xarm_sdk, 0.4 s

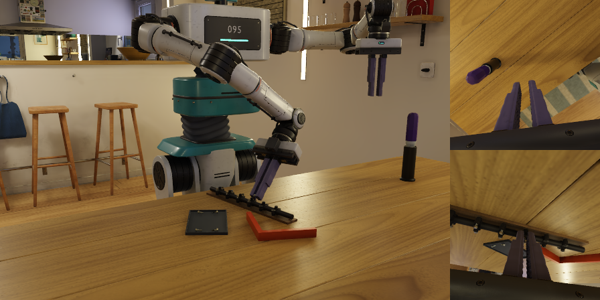R 384 -76 33, 25 -65 -72, 93 37 -1, 6. L 359 400 286, 0 0 -100, -50 -87 0, 15. Base. Camera 1261 -707 379, -84 51 -20, 52 86 0
right.set_servo_cartesian([383.9, -75.8, 33.4, -179.2, 44.3, 112.1])
right.set_gripper_position(41)
left.set_servo_cartesian([358.7, 399.5, 286.5, -179.8, -0.1, -30.0])
left.set_gripper_position(100)
base.move(0.0, 0.0, 0.0)

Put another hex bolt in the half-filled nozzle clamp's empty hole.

right.set_servo_cartesian([383.8, -75.5, 30.7, -179.2, 44.3, 112.1])
right.set_gripper_position(1)
left.set_servo_cartesian([358.8, 399.3, 286.2, -179.8, -0.1, -30.0])
